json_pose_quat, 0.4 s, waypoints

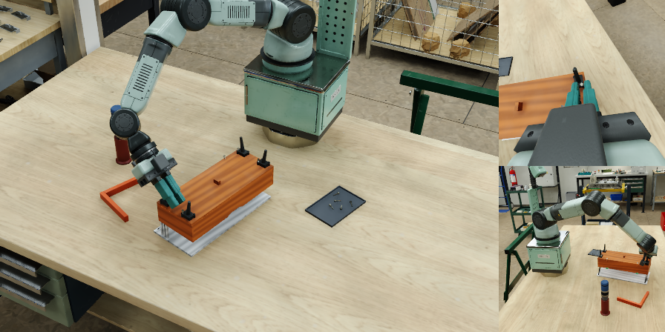R 616 -30 155, 18 73 -66, 97 -23 2, 11. Camera 1664 733 1239, -70 -38 -61, -47 88 0
{"arm": {"position": [0.616, -0.030, 0.155], "rotation": [0.249, -0.713, -0.569, -0.326], "gripper": 0.011}}

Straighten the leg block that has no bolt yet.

{"arm": {"position": [0.615, -0.041, 0.180], "rotation": [0.189, -0.769, -0.552, -0.259], "gripper": 0.037}}
